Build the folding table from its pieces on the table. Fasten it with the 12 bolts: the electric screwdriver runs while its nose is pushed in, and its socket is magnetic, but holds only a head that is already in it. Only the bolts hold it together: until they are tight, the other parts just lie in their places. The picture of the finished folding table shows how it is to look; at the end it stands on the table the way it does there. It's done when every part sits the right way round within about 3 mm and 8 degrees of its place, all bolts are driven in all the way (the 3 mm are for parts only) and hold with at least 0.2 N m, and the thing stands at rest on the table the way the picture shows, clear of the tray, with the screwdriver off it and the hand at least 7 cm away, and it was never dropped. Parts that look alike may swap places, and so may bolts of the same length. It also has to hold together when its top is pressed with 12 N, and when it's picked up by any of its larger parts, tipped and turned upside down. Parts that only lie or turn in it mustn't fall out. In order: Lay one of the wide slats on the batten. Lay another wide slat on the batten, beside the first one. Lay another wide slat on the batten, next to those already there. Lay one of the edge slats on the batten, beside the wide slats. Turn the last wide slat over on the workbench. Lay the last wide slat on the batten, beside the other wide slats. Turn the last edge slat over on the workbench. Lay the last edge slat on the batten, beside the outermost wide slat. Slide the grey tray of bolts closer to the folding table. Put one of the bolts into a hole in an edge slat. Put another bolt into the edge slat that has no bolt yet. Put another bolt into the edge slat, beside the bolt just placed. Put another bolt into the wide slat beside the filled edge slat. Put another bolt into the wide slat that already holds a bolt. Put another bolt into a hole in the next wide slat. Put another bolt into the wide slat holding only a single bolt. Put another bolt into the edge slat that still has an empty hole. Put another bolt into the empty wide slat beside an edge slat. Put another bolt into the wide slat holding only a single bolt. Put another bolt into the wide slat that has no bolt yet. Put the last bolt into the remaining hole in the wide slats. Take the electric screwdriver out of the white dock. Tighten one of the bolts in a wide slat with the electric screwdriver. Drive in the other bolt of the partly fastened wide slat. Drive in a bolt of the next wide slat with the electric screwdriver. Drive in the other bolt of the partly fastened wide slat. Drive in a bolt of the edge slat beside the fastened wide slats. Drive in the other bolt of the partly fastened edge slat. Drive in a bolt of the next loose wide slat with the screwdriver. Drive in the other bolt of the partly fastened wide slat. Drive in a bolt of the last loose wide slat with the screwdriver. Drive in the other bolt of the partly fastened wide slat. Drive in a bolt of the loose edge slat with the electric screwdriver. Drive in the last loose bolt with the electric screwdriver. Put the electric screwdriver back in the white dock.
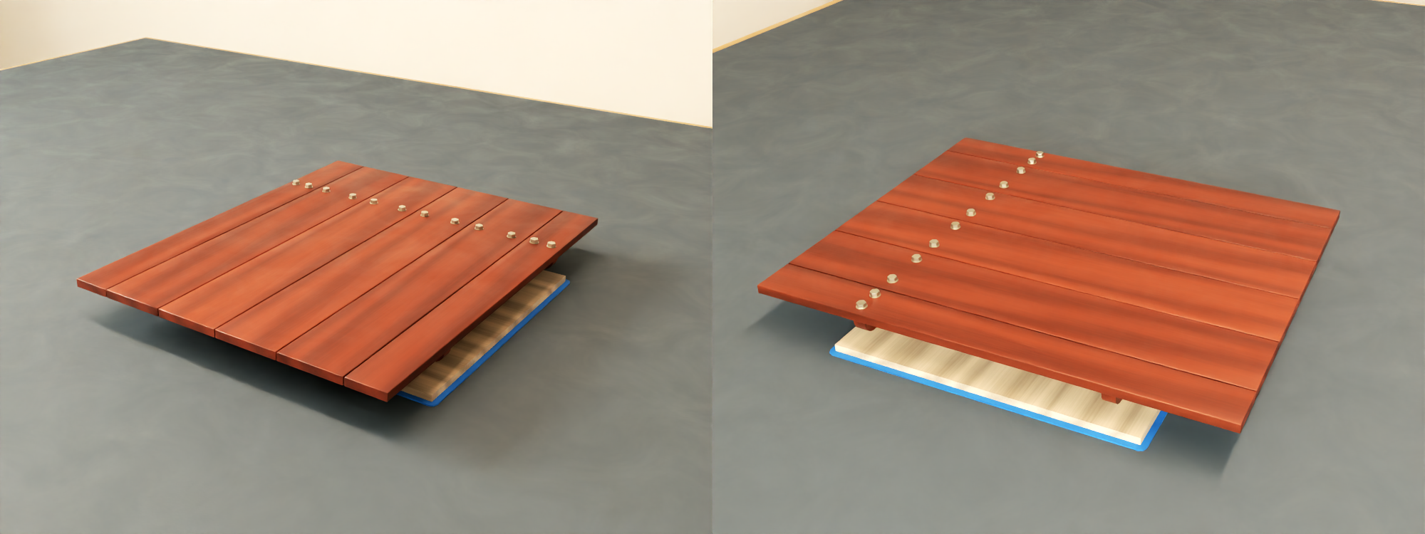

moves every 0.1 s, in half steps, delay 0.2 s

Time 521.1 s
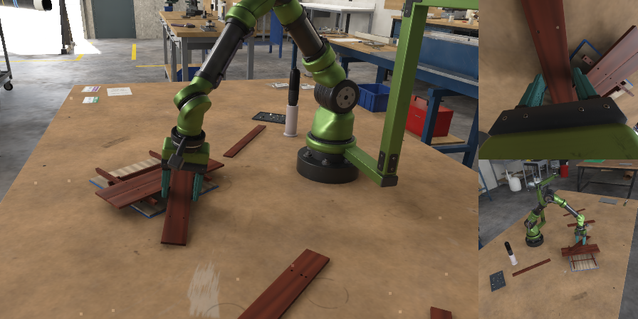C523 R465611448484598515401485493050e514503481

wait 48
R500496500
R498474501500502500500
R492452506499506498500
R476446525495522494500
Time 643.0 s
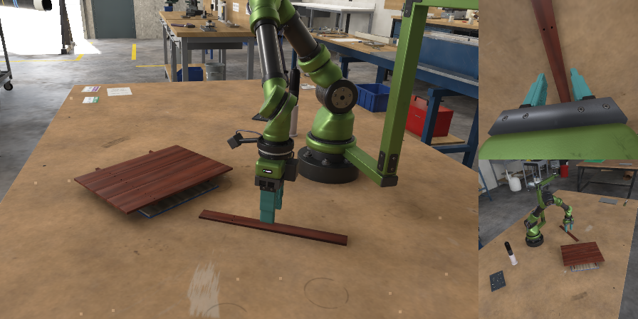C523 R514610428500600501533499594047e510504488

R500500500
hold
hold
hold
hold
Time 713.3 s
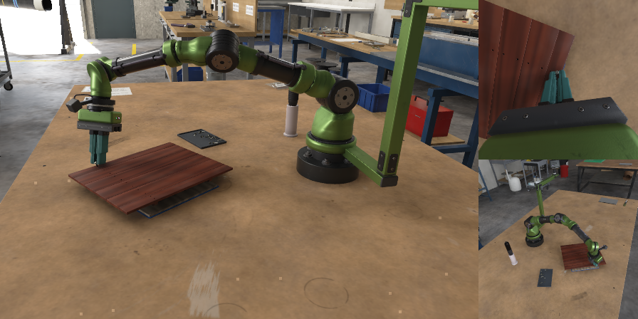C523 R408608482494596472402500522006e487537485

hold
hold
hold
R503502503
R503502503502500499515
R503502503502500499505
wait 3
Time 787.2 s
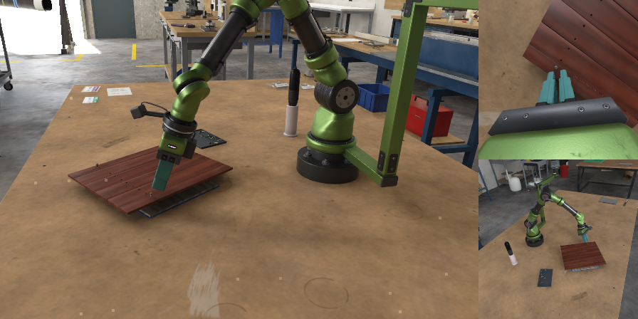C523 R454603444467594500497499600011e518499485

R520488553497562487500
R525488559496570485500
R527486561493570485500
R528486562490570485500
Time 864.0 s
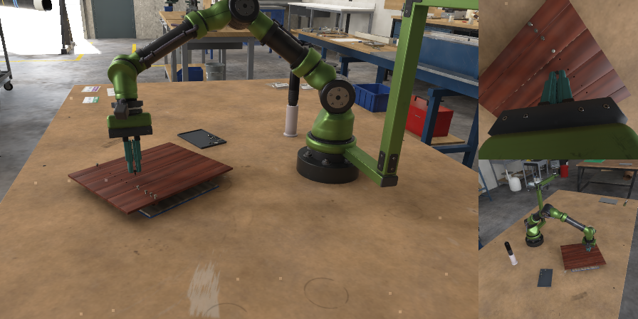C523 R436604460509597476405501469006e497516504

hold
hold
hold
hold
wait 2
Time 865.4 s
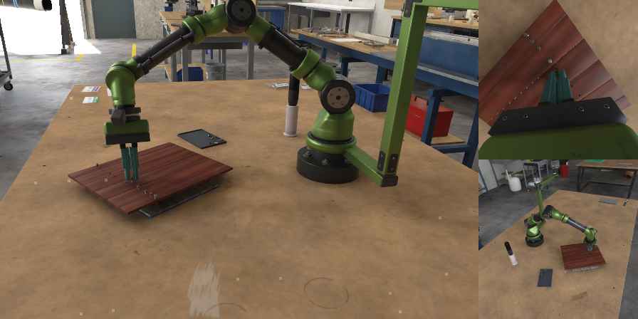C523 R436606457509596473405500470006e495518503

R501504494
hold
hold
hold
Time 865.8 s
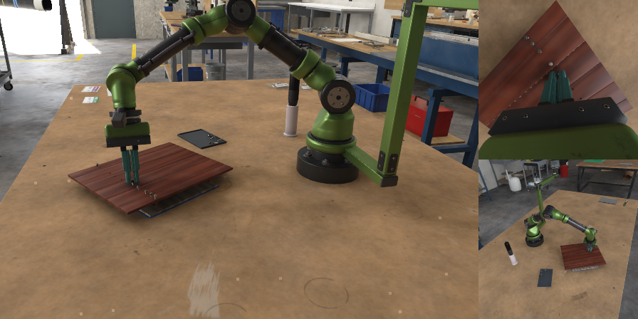C523 R437607456509596473405500470006e495519503

hold
hold
hold
R500504497
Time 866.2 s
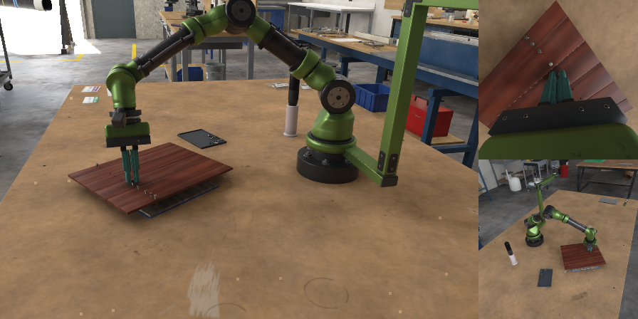C523 R437607456509596473405500470006e495519503

R502504496
R502504493
R502506490
hold
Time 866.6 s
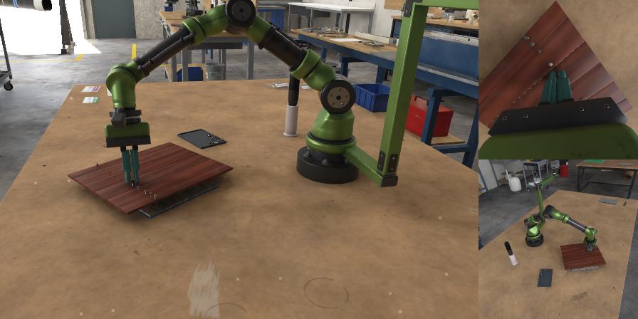C523 R437607456508596473405500470006e495519502

R502506496
hold
hold
R500504500
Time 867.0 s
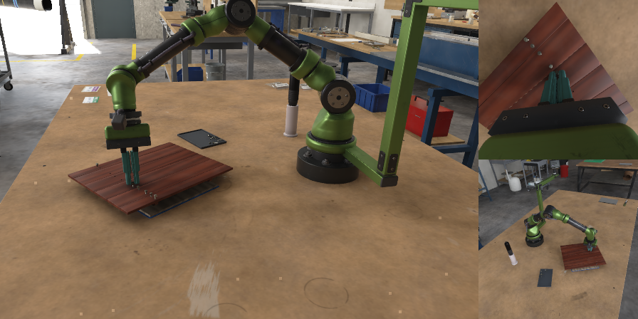C523 R437608455508596474405500470006e495519502

R498504501
R498504504
R498502504500500500500
R499502506
hold
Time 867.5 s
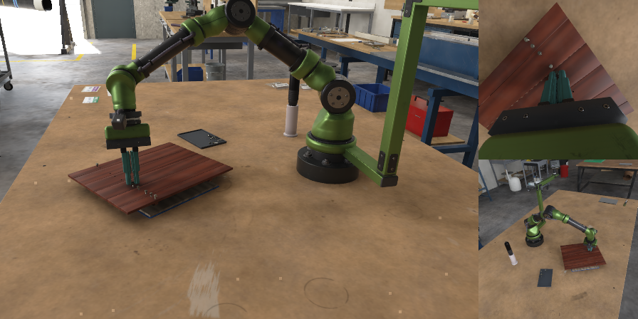C523 R437608455509596473405500470006e495519502

hold
hold
hold
hold
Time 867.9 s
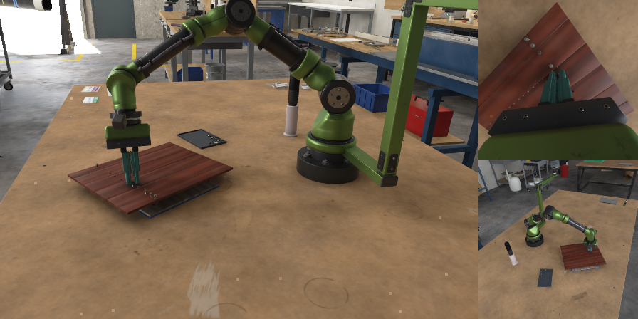C523 R437608455509596472405500470006e495519503

R498502504500500500514
R498502504500500500504
R498502504503500500500
hold
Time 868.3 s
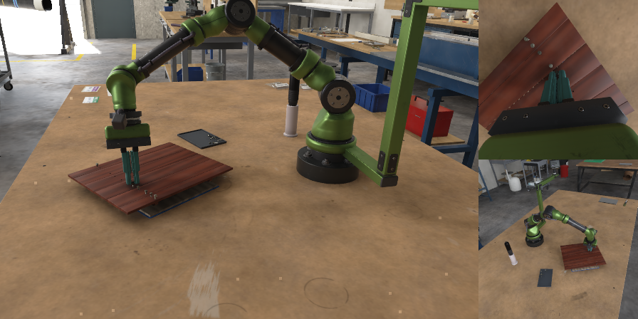C523 R437608455509596472405500470006e495519503

R500500500
R500494500e501500507
R500486500
R498482504
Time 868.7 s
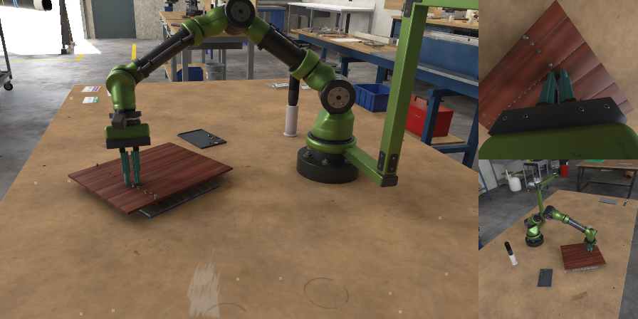C523 R437608456509596473405500470010e495519502

R498482510
R497486513
R497490513
R498494507
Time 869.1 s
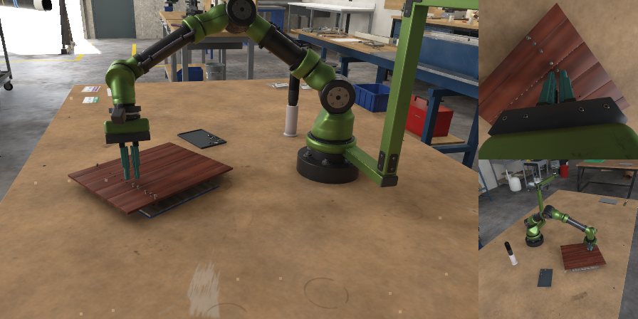C523 R437605456509596473405500470010e496518504

hold
R500500500
hold
hold
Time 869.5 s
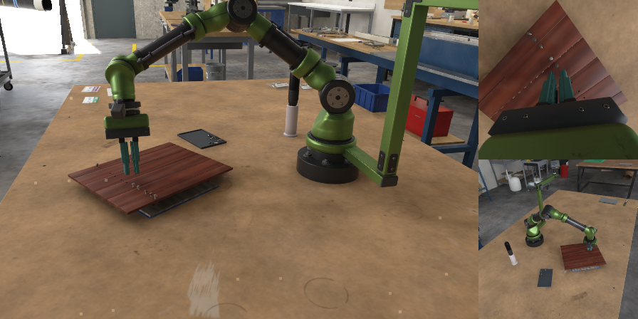C523 R436603459509596473405500470010e496518504

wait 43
R503498510500502500500
R513494531501510502500
R521490558503518500500
R526492585506526501500
R531498601506532501503
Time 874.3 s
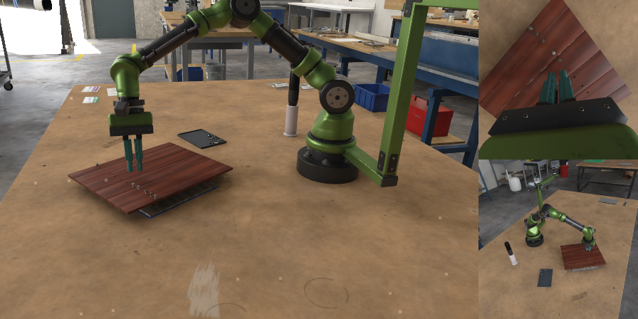C523 R438602463507596473403500474010e498515506

R537502604506534501500
R538504600507536499500
R537504599509536498500e544470526
R537502599509536498503
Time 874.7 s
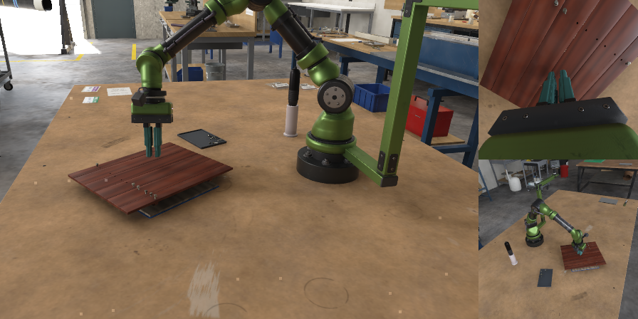C523 R445602484500597477400500498010e508506513

R539504598509538498495
R542504595509540498500
R545502595507540496500
R545500595507542496500
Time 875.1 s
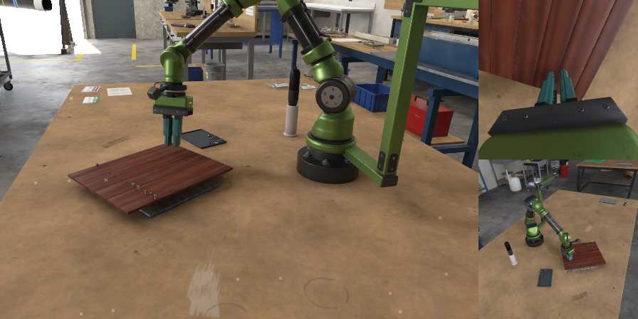C523 R452603503496598482403500523013e517500518

R542502598507542496496
R539508598509544495500
R539514598508544494500
R539518595508544494495e503504523
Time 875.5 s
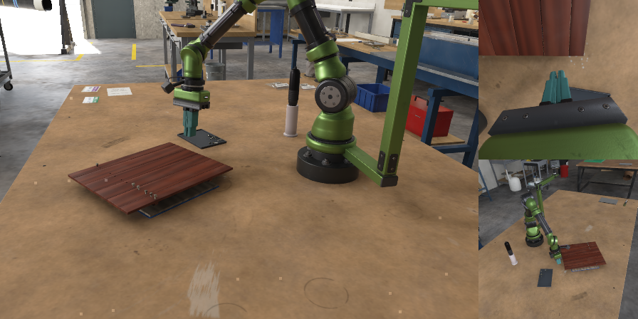C523 R463603527493599490417500556003e524496519

R543518594506544492500
R544518591505544493500
R540524589505542493500
R532528577505536493500
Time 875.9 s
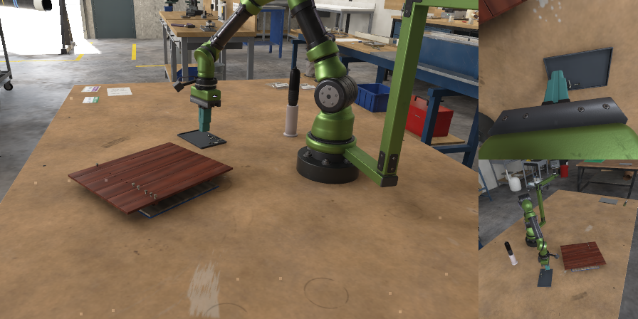C523 R470606545496600496437500577000e526497524

R520528553503524495500
R510524531502512499500
R503514513
hold
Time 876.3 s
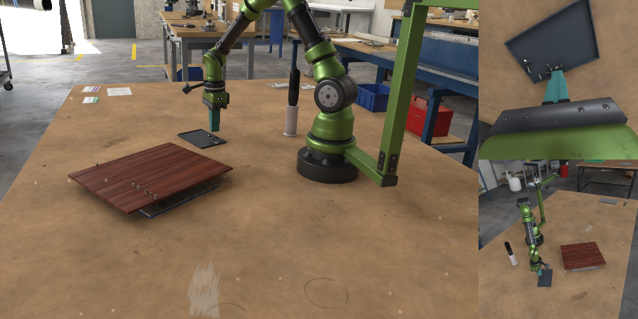C523 R478613562500600499460501592000e523500529

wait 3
R500500500
hold
hold
R498504501
R495512504
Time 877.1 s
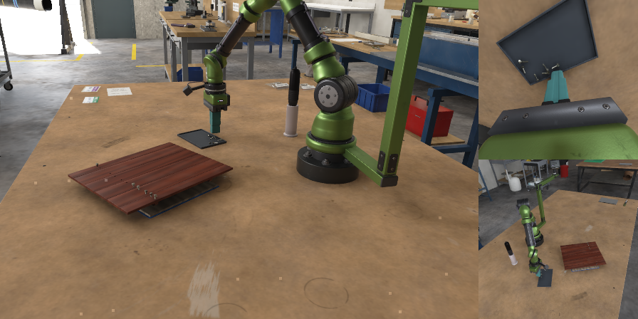C523 R478614563500600500460500592000e523501530

R493514504
R490508500
R490502498
R489500496
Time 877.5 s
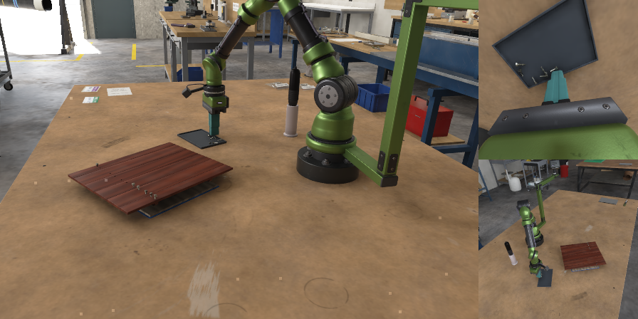C523 R477616563500600500460500592000e521503531

R492496496
R496490498
R504484502496500508500
R512484505491500520500
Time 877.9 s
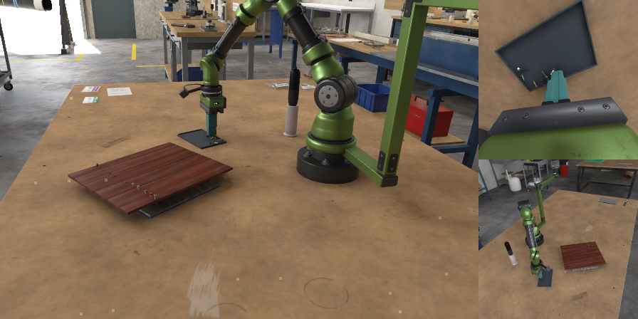C523 R475616562500600500460500592000e520503531

R518486509489500525500e544482513
R516490507491500523500
R511494504494500515500e521492503
R505498503
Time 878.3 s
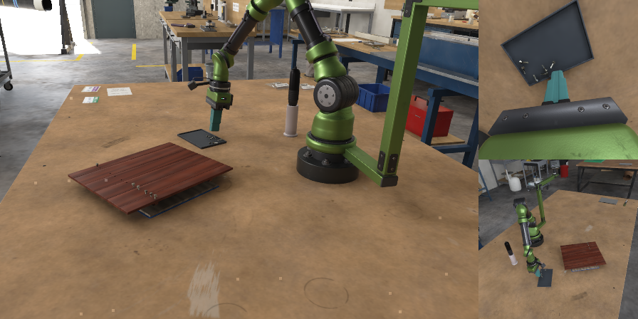C523 R477612564486599494460500592000e527500532

R501498502498500501500
hold
hold
hold
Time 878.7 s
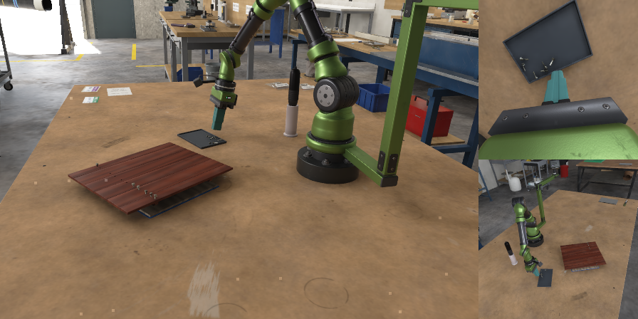C523 R478612564481598492461500592000e530499533

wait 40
R499494498502504496500
R496480498506512485500e477494462
R493468495508522472514
R492464494511532460507
R492468494512540449508
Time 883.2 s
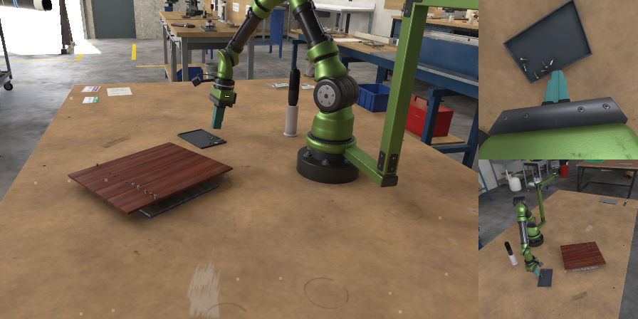C523 R478611564484598493463500593000e527499530

R491476492508544444500
R492490491504544442509
R492506491500544443500
R491518489496542444507
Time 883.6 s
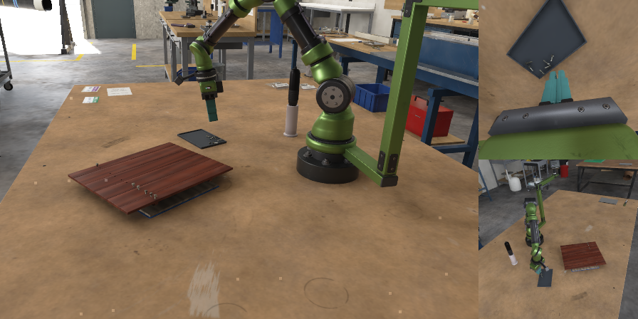C523 R476603562520598501492501600004e514503521

R493530488491540448500
R493536488490532459500
R495538491492520478500
R498530494495508491500
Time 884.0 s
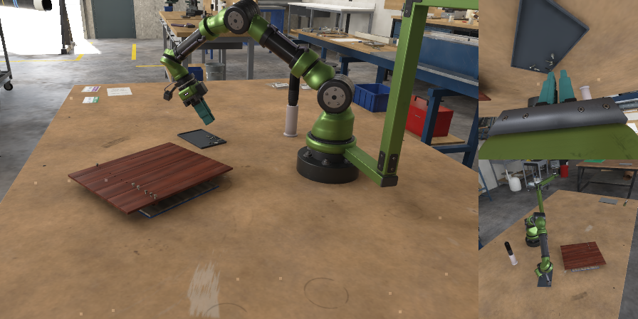C523 R474605561553584489520500598011e496524525

hold
hold
hold
hold
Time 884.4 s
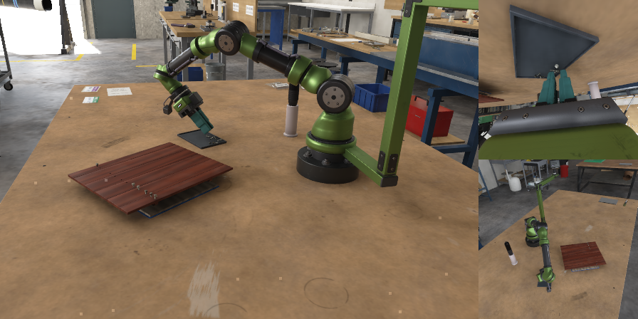C523 R474611559563574478532500595011e492534528

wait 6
R500504500
R503510500500502500500
R502514499
R502514499
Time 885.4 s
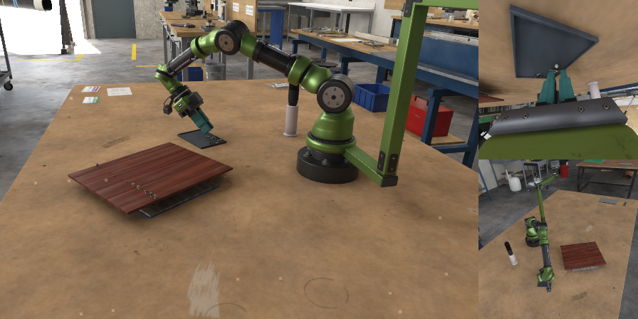C523 R474612559563574478532501595011e492534528

R500512500
R500510500
R500506500
R500504500500500500489
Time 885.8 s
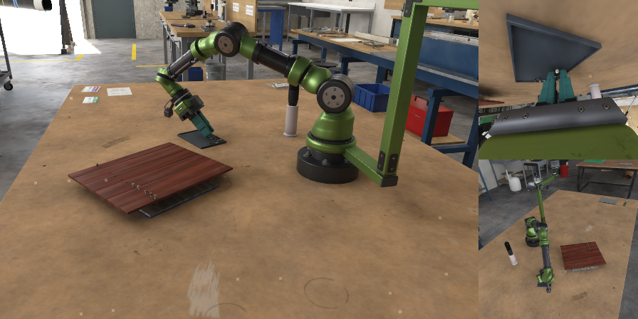C523 R474614559563574478533501594011e491536528

hold
hold
hold
hold
hold
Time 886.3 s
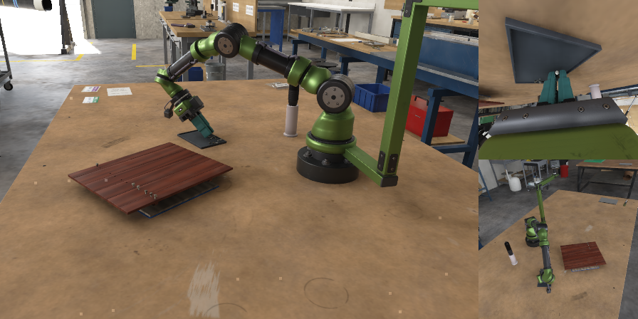C523 R474615559563574478533500594006e491536528

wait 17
R499498496500498500500
R497480490501494504500
R489462478503490510500
R477460449505480519500
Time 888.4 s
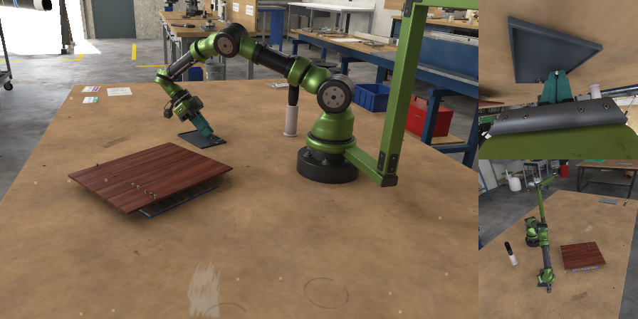C523 R474614558563574478532500595006e491536528

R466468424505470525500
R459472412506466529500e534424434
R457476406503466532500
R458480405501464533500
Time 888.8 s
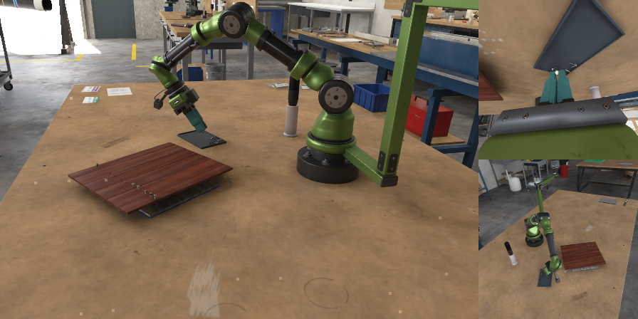C523 R468607546554584491515501599006e495522518

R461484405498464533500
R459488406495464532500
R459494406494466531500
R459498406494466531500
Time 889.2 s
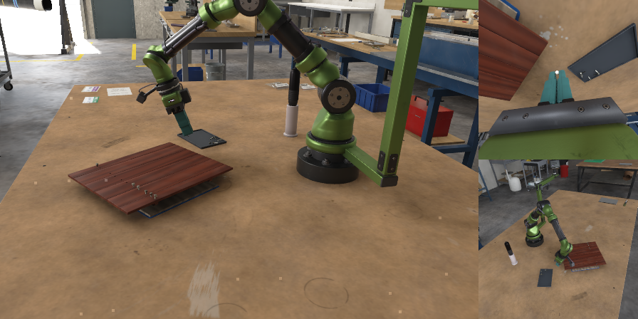C523 R460603528535594503491500600006e504509505

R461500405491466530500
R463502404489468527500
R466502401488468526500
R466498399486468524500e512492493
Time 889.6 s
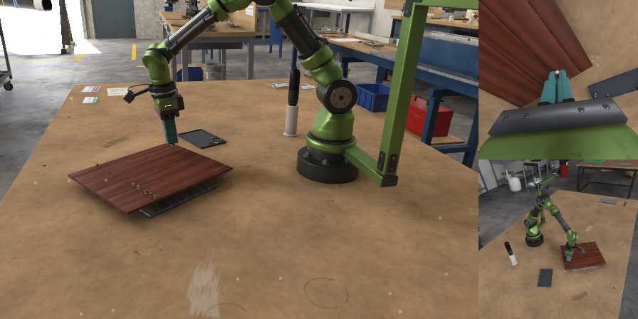C523 R452602508511599504465500594007e510503498

R464494400485470525500
R463496404485472523500
R464500406484472521500
R462504410484472518500
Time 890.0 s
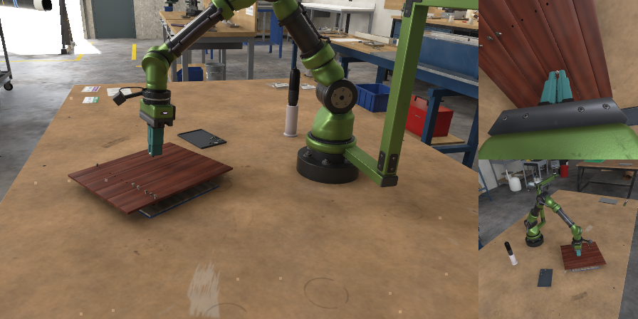C523 R444602486493600495444500583006e513501496

R465508420484476516500
R477516444489484512500
R487518469494492508500
R497512487
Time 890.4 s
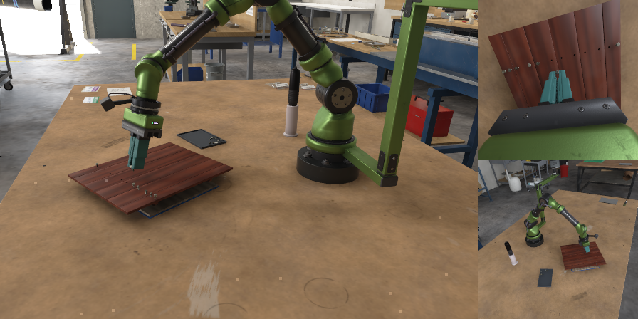C523 R435603465481596480428500569006e509504494

hold
hold
hold
hold
hold
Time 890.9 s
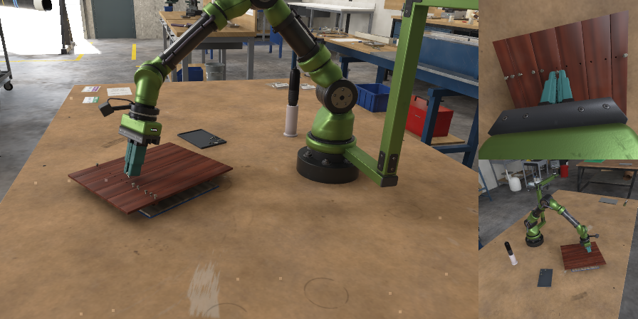C523 R435605462479595477426500568006e507505494

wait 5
R499504496
R495508491
R495508491
R495508494
R495506497
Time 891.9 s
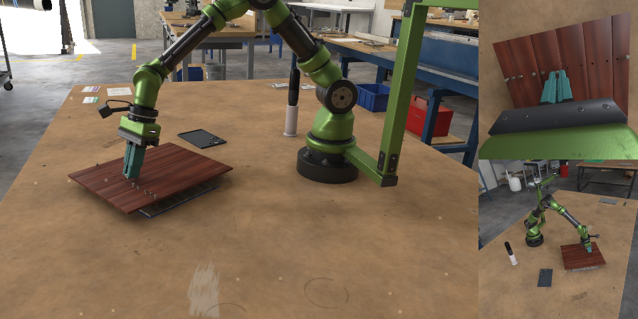C523 R434606461479595478426500568006e507506493

R499506498
R500504500
hold
hold
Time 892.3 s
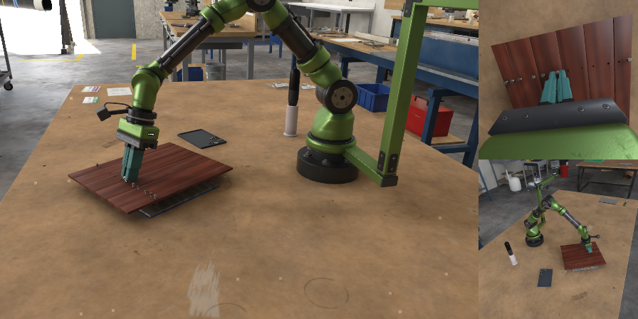C523 R433607460479595477426500568006e506507493

hold
hold
hold
hold
R499504496
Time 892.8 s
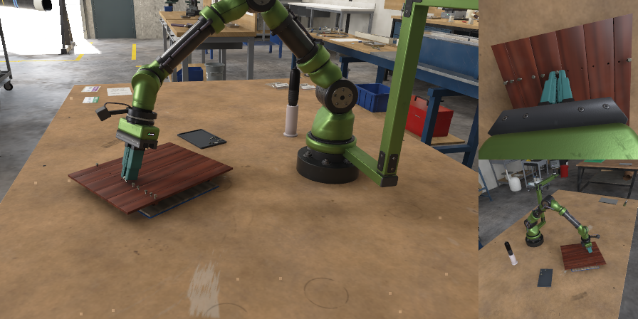C523 R433607460479595477426500568006e506507493

R498506494
R498506494
hold
R497504497
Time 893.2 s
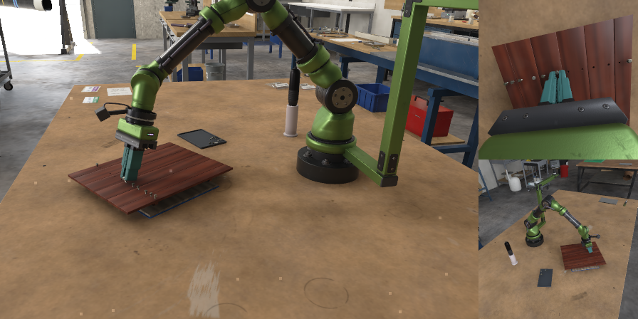C523 R433607460479595477426500568006e506507492

hold
R499504498
R498502501
R501502504
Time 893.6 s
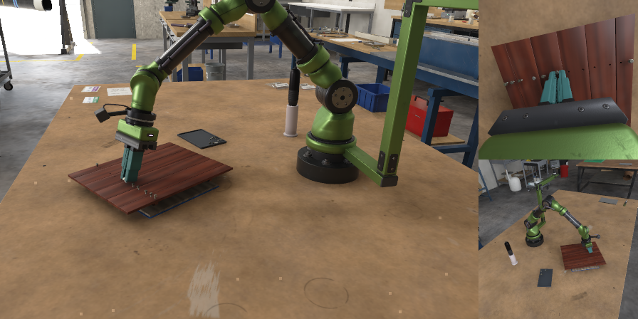C523 R433608460480595478426500568006e505508492

hold
R502502506500500500500
hold
hold
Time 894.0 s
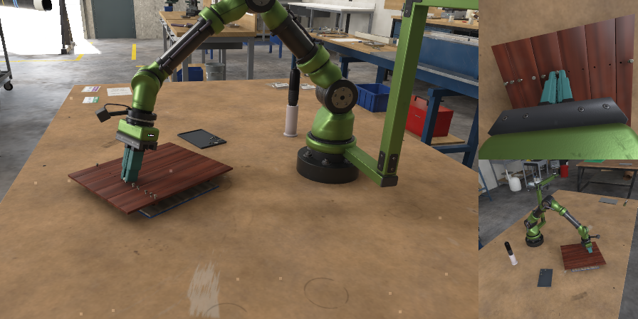C523 R433608460479595477426500567006e505507493

hold
hold
hold
hold
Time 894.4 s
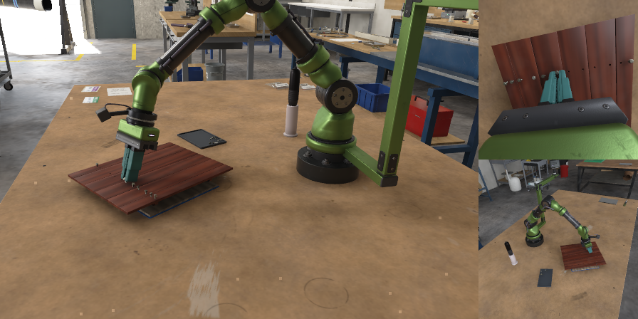C523 R433608460479595477426500567006e505507493

R502502506502500499514
R502502506502500499504
hold
hold
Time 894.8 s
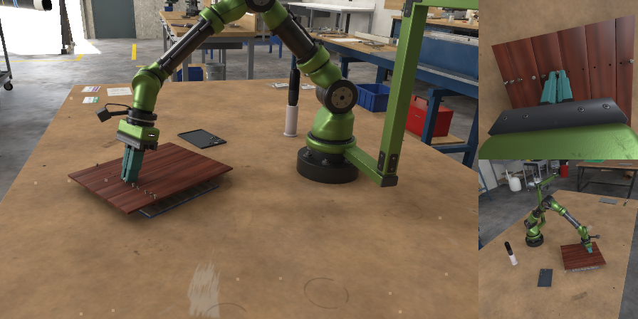C523 R433608460479595476426500567006e505507493

hold
hold
R502498499
R500492500
